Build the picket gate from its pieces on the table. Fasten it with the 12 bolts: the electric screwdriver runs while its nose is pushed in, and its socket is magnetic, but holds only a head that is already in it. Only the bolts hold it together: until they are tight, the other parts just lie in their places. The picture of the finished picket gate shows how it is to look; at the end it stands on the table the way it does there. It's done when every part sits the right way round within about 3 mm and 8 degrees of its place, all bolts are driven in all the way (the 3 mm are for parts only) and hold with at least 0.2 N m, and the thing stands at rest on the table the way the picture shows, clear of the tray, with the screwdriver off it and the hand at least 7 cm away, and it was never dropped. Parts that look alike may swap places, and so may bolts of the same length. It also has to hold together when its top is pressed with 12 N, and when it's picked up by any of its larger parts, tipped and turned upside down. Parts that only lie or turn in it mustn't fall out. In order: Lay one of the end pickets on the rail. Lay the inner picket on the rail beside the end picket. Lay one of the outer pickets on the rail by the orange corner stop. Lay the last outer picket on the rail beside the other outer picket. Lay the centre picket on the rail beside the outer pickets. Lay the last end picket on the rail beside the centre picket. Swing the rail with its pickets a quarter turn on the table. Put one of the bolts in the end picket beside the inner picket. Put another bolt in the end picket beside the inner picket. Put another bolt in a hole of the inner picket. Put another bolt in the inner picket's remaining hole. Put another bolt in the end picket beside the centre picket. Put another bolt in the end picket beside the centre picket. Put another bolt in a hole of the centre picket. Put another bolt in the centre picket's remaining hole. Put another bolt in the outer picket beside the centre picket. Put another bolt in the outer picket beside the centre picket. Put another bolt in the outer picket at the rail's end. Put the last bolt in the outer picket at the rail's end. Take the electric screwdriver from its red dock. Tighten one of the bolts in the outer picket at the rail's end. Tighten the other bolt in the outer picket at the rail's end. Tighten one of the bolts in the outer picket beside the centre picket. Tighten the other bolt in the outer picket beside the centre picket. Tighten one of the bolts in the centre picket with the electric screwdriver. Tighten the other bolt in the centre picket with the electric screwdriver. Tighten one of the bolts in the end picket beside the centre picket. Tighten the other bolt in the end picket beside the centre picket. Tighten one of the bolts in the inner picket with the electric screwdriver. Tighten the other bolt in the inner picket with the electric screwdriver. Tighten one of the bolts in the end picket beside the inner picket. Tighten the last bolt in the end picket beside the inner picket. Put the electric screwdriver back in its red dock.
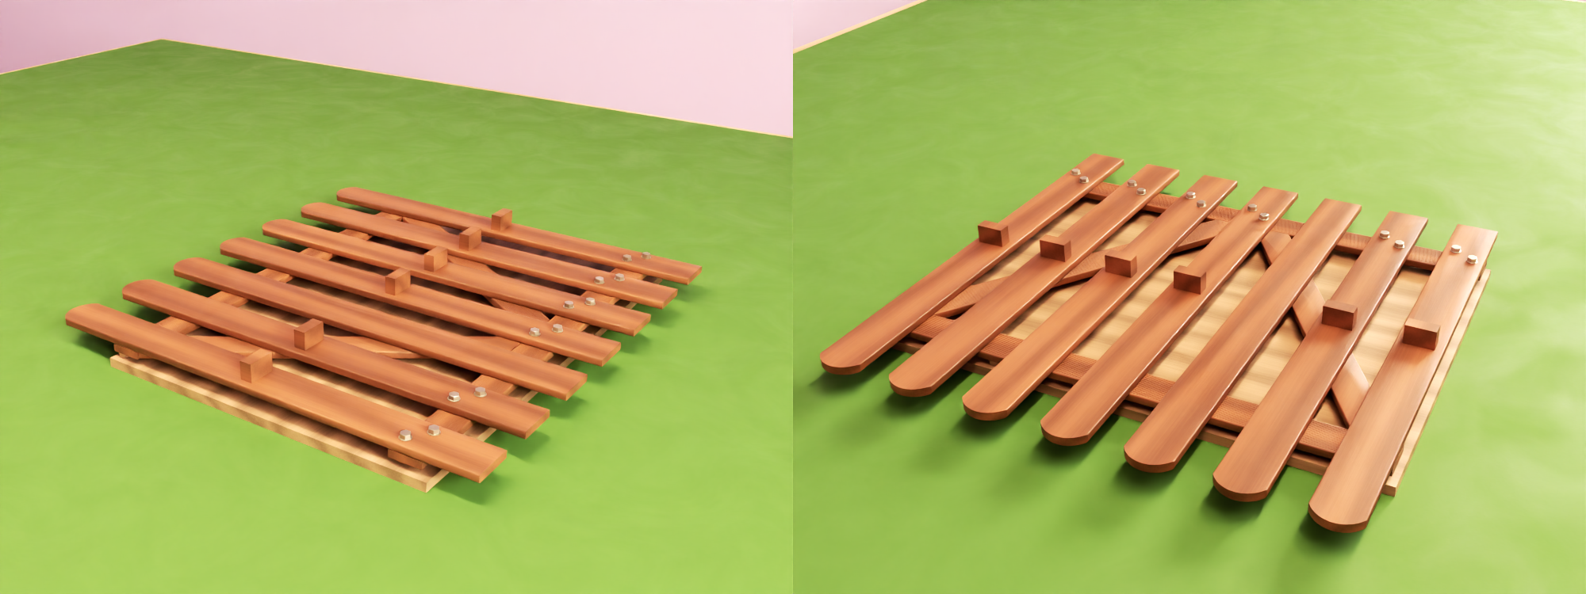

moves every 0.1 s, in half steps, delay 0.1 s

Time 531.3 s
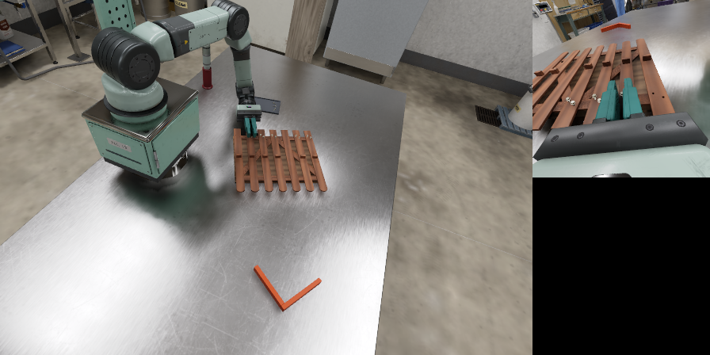C549 R510686461517520404402500482012e483597495

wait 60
R500498500
R500490500
R500480502502500500500
R503472506504504500500
R505472512506512499500
